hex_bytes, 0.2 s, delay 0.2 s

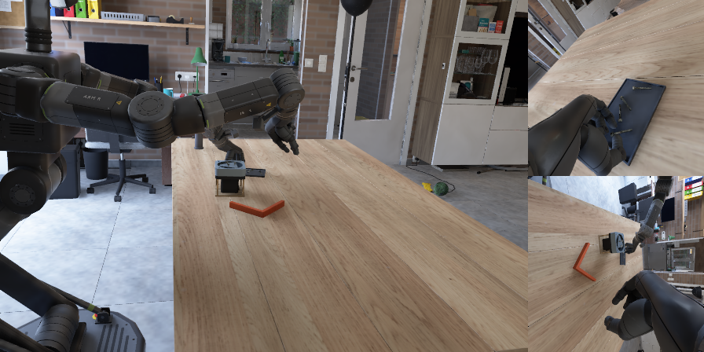R 87 285 1130, 52 81 28, -59 10 80, 11, tips 15 29 125, 15 66 125, 6 43 74, -10 40 66, -22 39 60. L -87 530 1688, 11 99 -9, -61 -1 -79, 4, tips 17 -33 106, 18 -61 108, 6 -43 74, -10 -40 66, -21 -39 59. Base. Camera 536, 2 31 95, 100 -5 0

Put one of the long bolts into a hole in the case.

800800800800800800E258008008008008008008008008008008008008008008007F87FE81A800800800F5A800800800800800800800800800800800800800800800800800800
